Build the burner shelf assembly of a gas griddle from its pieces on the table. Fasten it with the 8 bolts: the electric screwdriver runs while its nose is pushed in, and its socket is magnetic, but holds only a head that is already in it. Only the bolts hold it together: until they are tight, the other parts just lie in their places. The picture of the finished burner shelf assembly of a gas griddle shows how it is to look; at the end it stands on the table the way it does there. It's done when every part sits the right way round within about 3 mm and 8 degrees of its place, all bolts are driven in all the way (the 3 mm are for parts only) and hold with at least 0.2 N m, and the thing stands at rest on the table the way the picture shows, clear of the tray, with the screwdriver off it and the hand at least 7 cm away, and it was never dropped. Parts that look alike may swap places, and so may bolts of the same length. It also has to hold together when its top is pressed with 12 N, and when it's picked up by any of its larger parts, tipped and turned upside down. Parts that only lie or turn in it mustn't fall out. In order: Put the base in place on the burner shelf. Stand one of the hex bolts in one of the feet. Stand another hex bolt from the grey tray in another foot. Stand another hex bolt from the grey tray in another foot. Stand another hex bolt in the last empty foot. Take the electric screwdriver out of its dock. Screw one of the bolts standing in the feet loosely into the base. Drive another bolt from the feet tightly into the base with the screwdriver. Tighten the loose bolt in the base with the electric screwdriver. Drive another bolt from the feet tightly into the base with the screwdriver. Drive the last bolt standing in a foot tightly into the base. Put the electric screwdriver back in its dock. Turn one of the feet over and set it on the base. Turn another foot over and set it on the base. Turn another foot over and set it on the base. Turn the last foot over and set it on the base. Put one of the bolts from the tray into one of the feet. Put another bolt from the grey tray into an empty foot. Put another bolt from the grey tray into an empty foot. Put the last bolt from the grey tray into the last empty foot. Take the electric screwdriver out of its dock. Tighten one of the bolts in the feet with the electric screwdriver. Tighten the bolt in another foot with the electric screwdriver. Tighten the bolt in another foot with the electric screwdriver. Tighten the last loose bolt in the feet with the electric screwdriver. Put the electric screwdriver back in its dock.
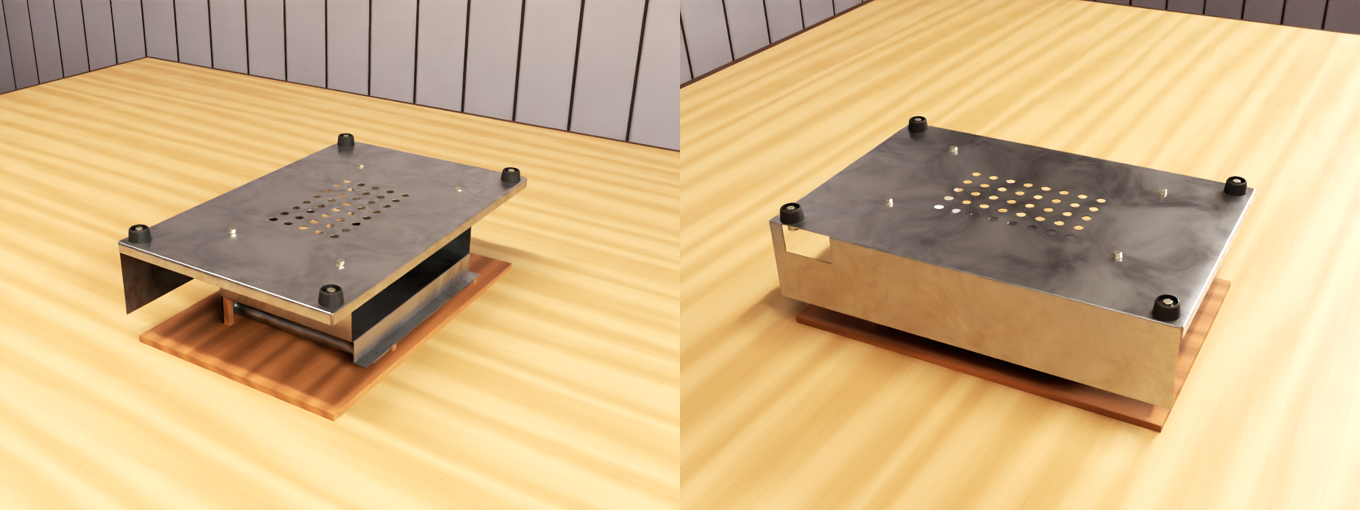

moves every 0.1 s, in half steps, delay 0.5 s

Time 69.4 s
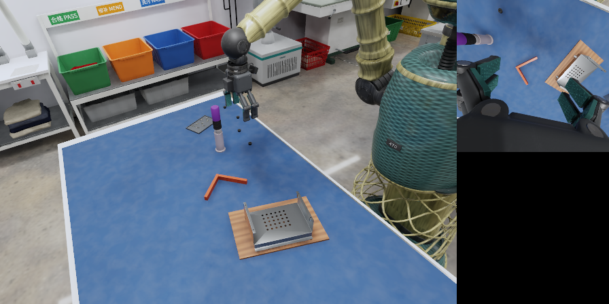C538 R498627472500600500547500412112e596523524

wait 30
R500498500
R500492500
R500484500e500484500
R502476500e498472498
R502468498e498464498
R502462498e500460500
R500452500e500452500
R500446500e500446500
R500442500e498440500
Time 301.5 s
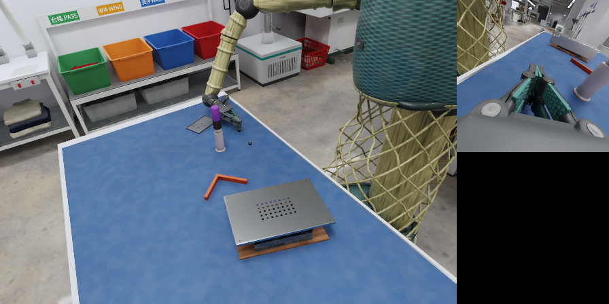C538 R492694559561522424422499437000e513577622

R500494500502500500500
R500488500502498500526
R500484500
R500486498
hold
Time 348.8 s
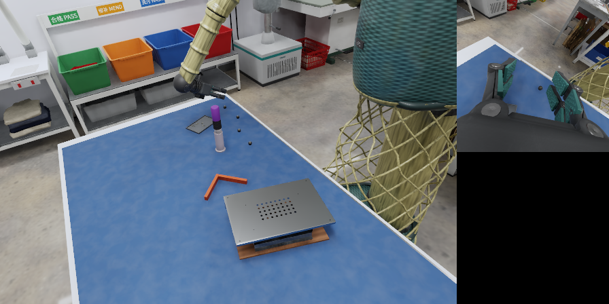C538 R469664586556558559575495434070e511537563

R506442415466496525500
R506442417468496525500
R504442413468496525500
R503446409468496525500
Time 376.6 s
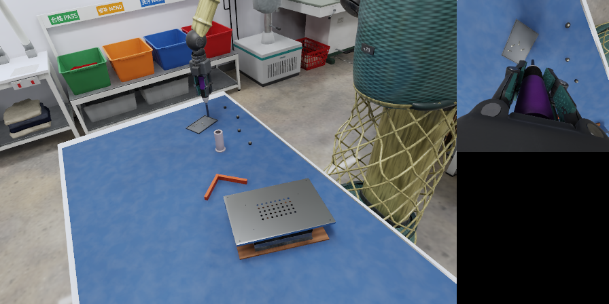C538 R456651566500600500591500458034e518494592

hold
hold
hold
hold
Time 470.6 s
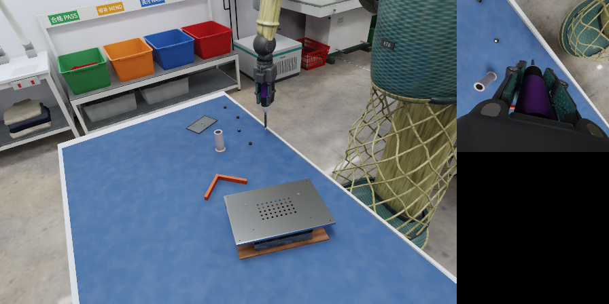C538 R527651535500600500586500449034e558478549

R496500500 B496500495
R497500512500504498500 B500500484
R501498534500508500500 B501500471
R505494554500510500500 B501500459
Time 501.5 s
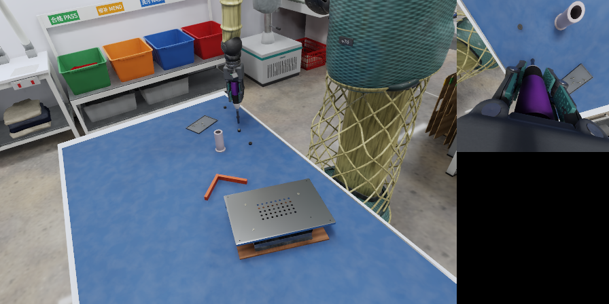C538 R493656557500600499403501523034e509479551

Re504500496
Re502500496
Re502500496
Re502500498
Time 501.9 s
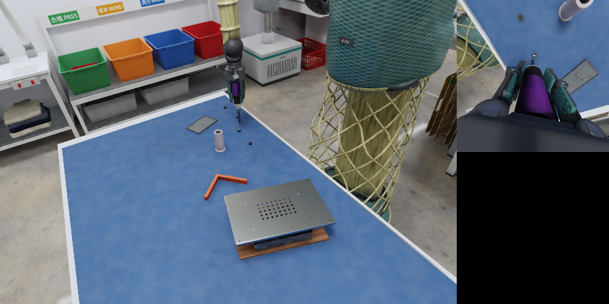C538 R494659561501600500403501523034e498482571

Re504500496
Re504500496
Re502500498
Re502500498
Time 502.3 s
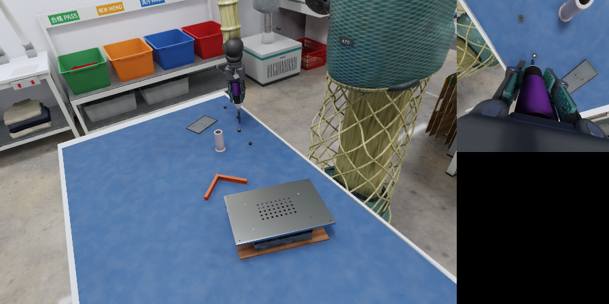C538 R494659560501600500403500523034e498482571

Re502500496
Re504500496
Re502500498
R502506496e486512523
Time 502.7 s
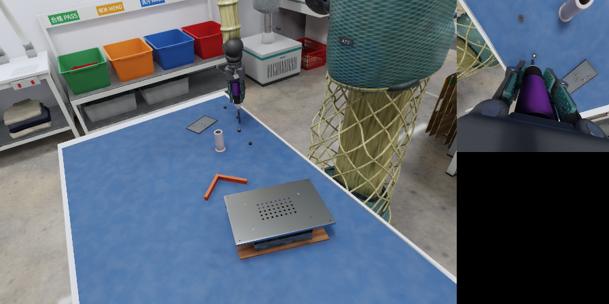C538 R494659560501600500403500523034e498482571

R499518490e467528551
R495526488498500502500e459538556
R495526488
R499514490
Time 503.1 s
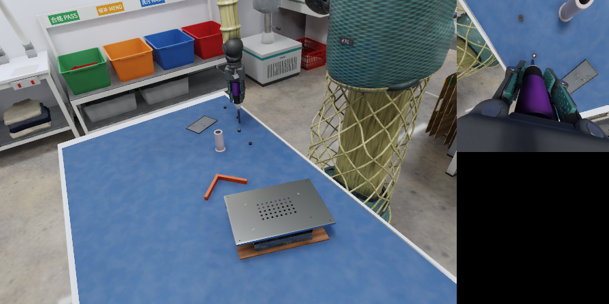C538 R494659560501600500403501523034e498482571

hold
R502496498
hold
hold
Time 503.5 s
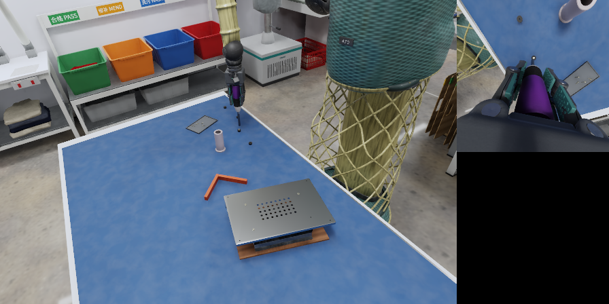C538 R493663559500600500403500523034e492487579

hold
hold
hold
hold
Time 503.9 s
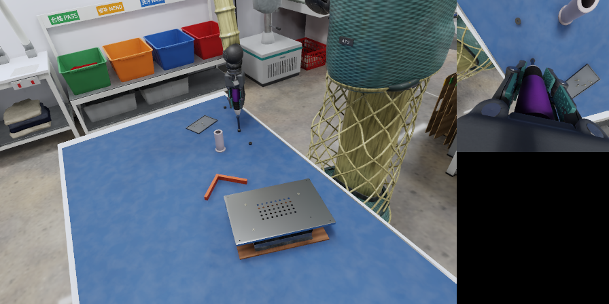C538 R493665557500600500403500523034e489490582

hold
hold
hold
hold
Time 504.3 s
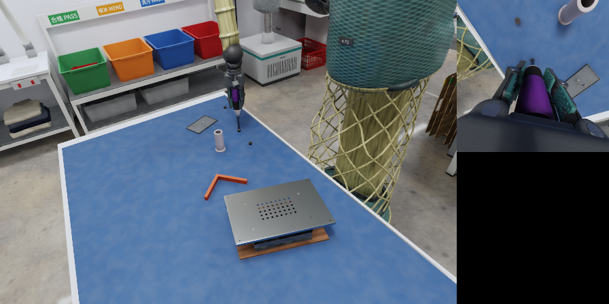C538 R493665557500600499403500523034e489490582

hold
hold
R502498502
R502500502
R502502500
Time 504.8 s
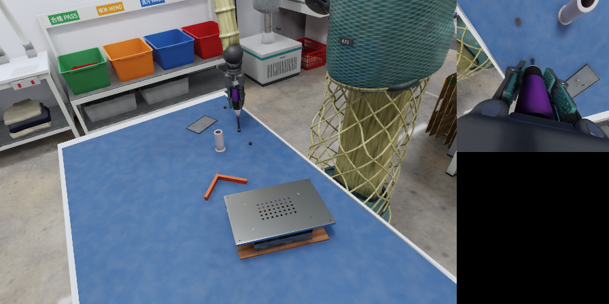C538 R493665557500600499403500523034e489490582

R500502500
R500502500
hold
hold
hold
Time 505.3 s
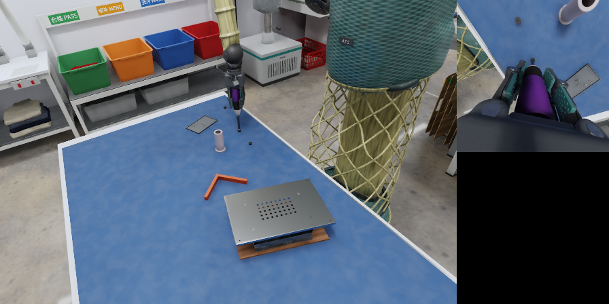C538 R493666558500600499403500523034e489490583

R500500502
hold
R502500504500496500500
R502500504502482500500
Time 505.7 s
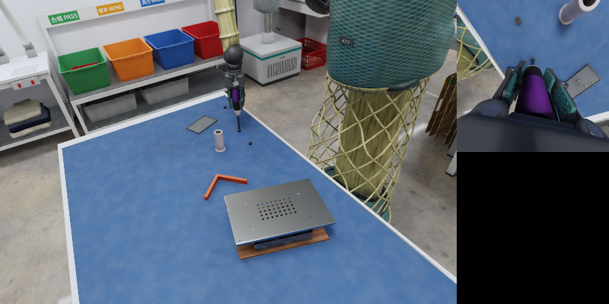C538 R493666558500600499403500523034e488491583

R502500502502470500500
R500500500502464502500
R500498498502462502500
R498500500500462500500
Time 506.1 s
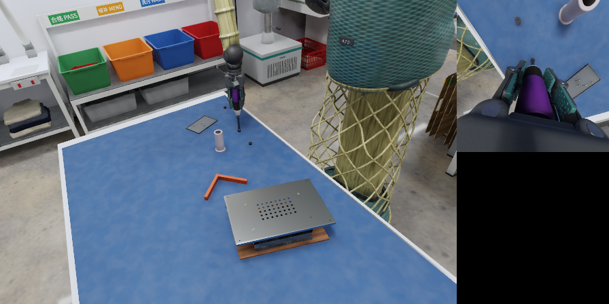C538 R493666558500600499403500523034e488491584

R498500498500464500500
R498498498500464500500
R500500496500462502500
R502500498500462502500
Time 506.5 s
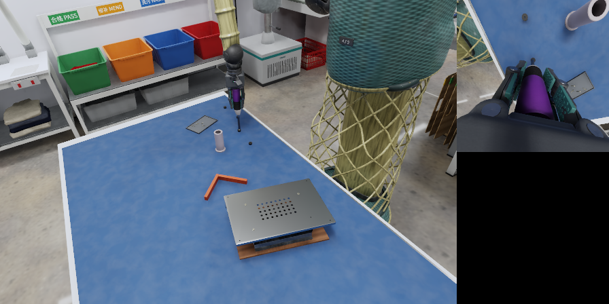C538 R493666558500600499400500503034e489490580

R504498500500464500500
R502496500500464500500
R502498500502462500500
R500500500500462500500
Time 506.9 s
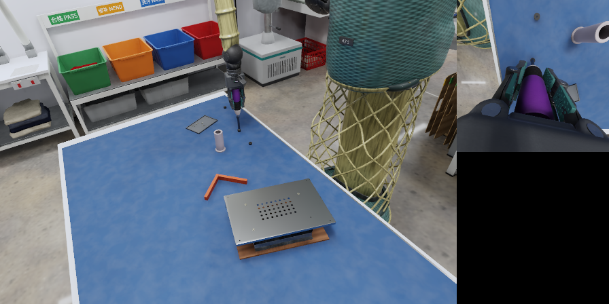C538 R493666558500600499403500475034e492489572

R498500500500464500500
R498500500500464500500
R500500498500462500500
R502500496500462502500
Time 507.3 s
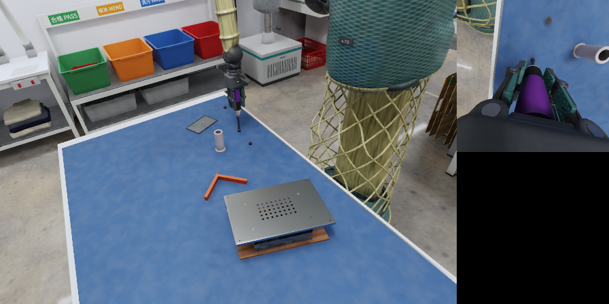C538 R493666558500600499416499445034e493489568

R502500496500464502500
R502500498500464500500
R500500500498466500500
R500500500498480500500
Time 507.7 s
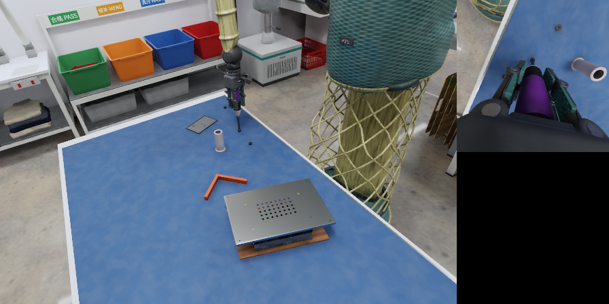C538 R493667558501600499435500424034e494489565

hold
hold
hold
hold
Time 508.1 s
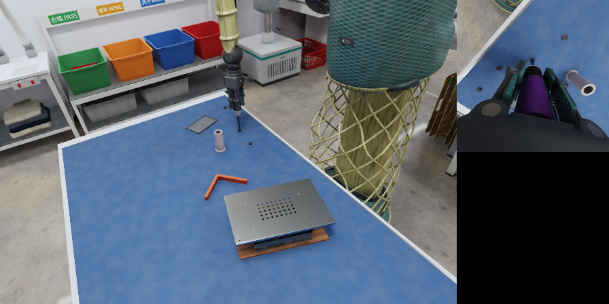C538 R493667558501600500459500409034e494489564

hold
R500498500
R502496500
R502494500
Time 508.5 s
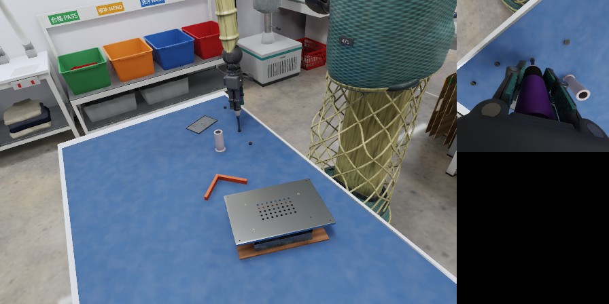C538 R493667558501600499464500407034e494489564

R502490500
R500488500
R500490498
R500490498
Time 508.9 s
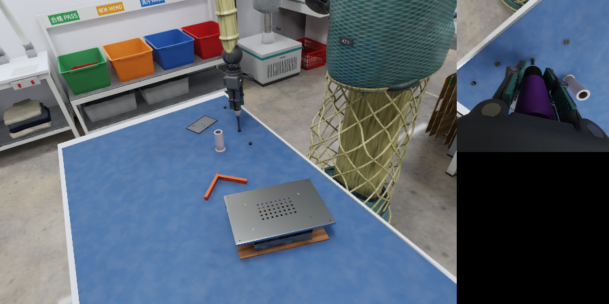C538 R493667558501600499464500407034e494489564

R500490500
R500486500
R498480500
R494476501
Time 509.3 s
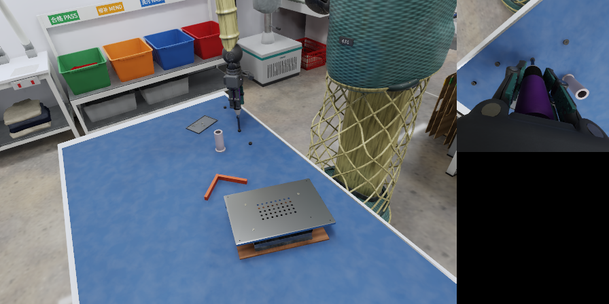C538 R493665558501600499464499407034e495488564

R494474499502500502500
R494476499
hold
hold
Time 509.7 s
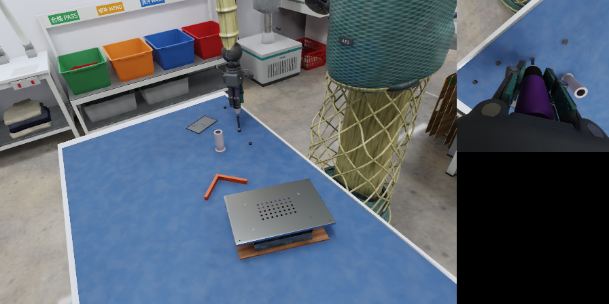C538 R493664558501600499464499407034e497486564

hold
hold
R502496500
hold
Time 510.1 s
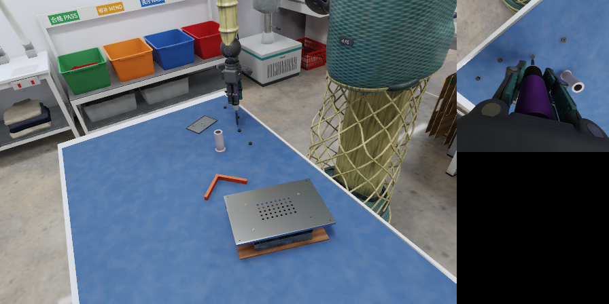C538 R491659558500600500464500407034e502481561

hold
hold
hold
hold
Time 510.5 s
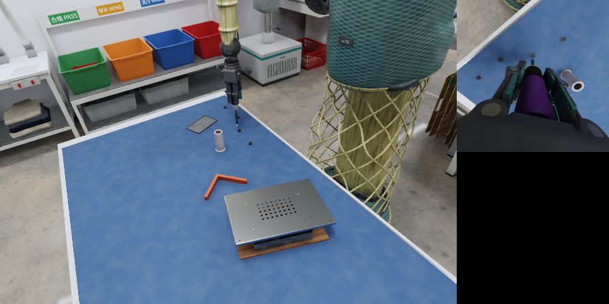C538 R491659558500600500464500407034e502481561

hold
hold
hold
hold
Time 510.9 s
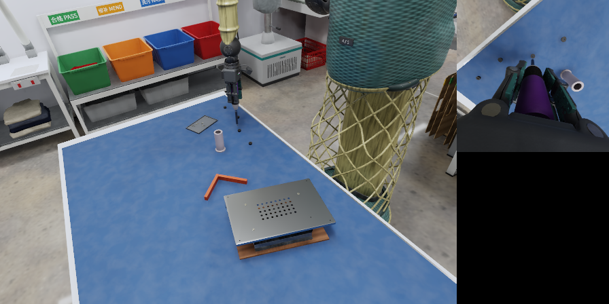C538 R491658558500600500464500407034e502481561

hold
hold
hold
hold
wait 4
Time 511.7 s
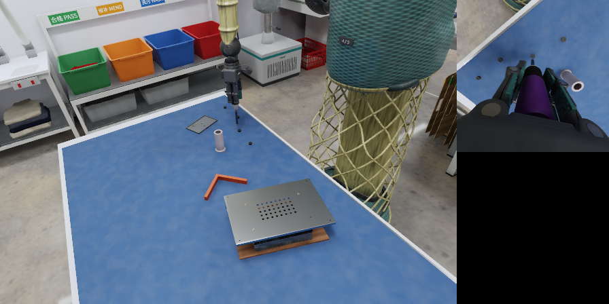C538 R491658558500600500464500407034e502481561

hold
hold
hold
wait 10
R500494500
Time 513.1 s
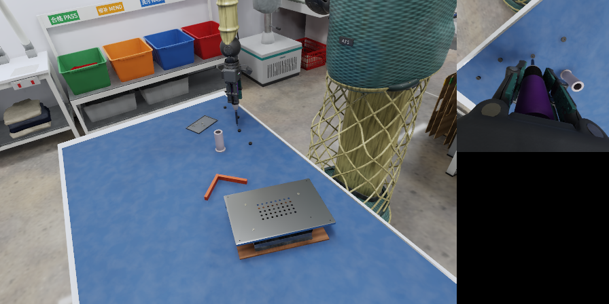C538 R491658558500600500464500407034e502481561

R500484500
R502470500
R502462498
R502462498
R502478500
R500492500
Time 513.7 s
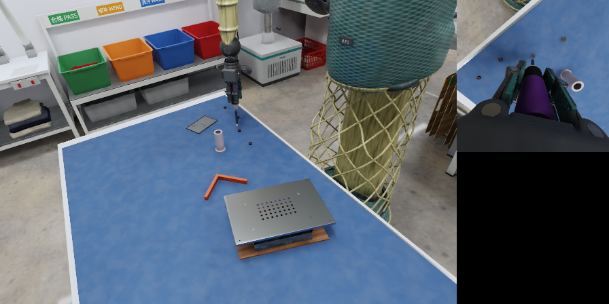C538 R491658558500600500464500407034e502481561

hold
hold
hold
hold
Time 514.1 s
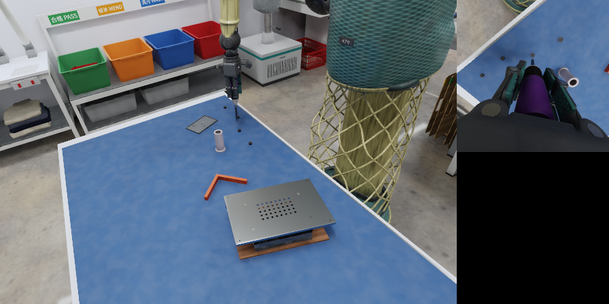C538 R491651558500600500464500407034e509475560

B500500503
R501498488500498500500 B500500515
R503496466500494500500 B500500532
R506496439500488500500 B500500547
